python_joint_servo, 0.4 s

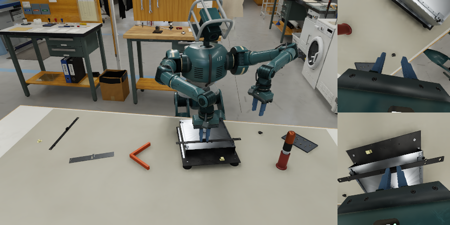R joints 103 15 -107 52 -72 87 37, 606 -139 117, 0 0 -100, -5 -100 0, 17. L joints 119 33 -112 90 -66 85 -24, 493 162 171, 0 -1 -100, -97 -26 0, 44. Torso joints 258. Base. Camera 1477 -396 822, -84 9 -53, 12 99 -2
right.servo_j([1.790, 0.269, -1.863, 0.909, -1.261, 1.520, 0.647])
right.gripper.move(0.017)
left.servo_j([2.078, 0.580, -1.962, 1.566, -1.145, 1.481, -0.426])
left.gripper.move(0.044)
torso.move(0.258)
base.move(0.000, 0.000, 0.000)

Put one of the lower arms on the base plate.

right.servo_j([1.773, 0.265, -1.873, 0.914, -1.277, 1.496, 0.656])
right.gripper.move(0.000)
